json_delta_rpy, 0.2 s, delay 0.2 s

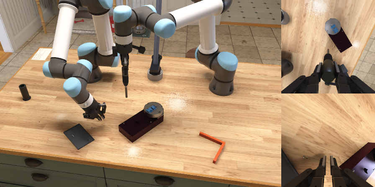R 483 -227 71, -30 27 -91, -41 83 38, 10. L 390 -105 315, 1 0 -100, 96 29 1, 30. Camera 1408 142 1025, -76 -13 -64, -16 99 -1

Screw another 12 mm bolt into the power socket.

{"right": {"position": {"x": 10.8, "y": -12.7, "z": -9.3}, "rotation": {"roll": -4.2, "pitch": -7.4, "yaw": 17.0}}, "left": {"position": {"x": 0.2, "y": -1.8, "z": 0.5}, "rotation": {"roll": 0.2, "pitch": 0.0, "yaw": -0.3}, "grip": 0.00}}
